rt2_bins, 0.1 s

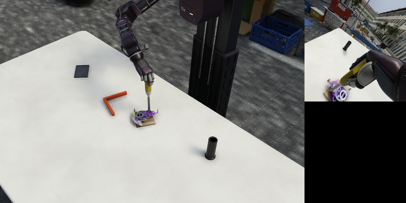R 431 122 204, -6 19 -98, 5 98 19, 21, tips 13 13 104, 20 45 106, 5 47 105, -8 36 47, -18 35 42. Base. Camera 1125 1114 1164, -44 -61 -66, -82 58 1

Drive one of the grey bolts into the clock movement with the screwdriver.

0 128 131 127 124 128 128 237 128 128 128 128 128 128 128 128 128 128 128 128 128 128 128 128 128 128
